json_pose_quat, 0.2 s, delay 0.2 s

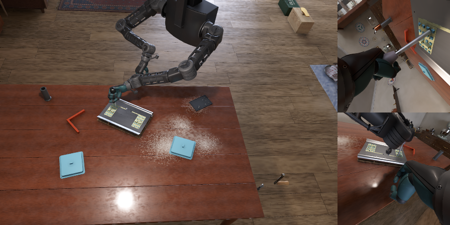R 421 -26 96, 2 28 -96, 100 -8 0, 2, tips 17 34 107, 18 60 108, 7 43 74, -10 40 66. L 757 9 167, 90 43 -8, -43 90 6, 0, tips 36 -63 103, 19 -35 70, 6 -34 70, -9 -31 65. Base. Camera 1337 854 1419, -49 -34 -80, -65 76 8
{"right": {"position": [0.421, -0.026, 0.096], "rotation": [0.094, -0.728, -0.671, -0.103], "gripper": 0.002, "thumb": [0.017, 0.034, 0.107], "index": [0.018, 0.060, 0.108], "middle": [0.007, 0.043, 0.074], "ring": [-0.010, 0.040, 0.066]}, "left": {"position": [0.757, 0.009, 0.167], "rotation": [0.657, -0.139, 0.721, 0.171], "gripper": 0.000, "thumb": [0.036, -0.063, 0.103], "index": [0.019, -0.035, 0.070], "middle": [0.006, -0.034, 0.070], "ring": [-0.009, -0.031, 0.065]}, "base": [0.000, 0.000, 0.000]}

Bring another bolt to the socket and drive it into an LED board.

{"right": {"position": [0.420, -0.026, 0.096], "gripper": 0.003, "middle": [0.007, 0.043, 0.075]}, "left": {"position": [0.755, 0.010, 0.163], "rotation": [0.660, -0.137, 0.718, 0.173], "thumb": [0.035, -0.064, 0.102], "index": [0.021, -0.044, 0.057], "middle": [0.005, -0.047, 0.060], "ring": [-0.009, -0.043, 0.052]}}
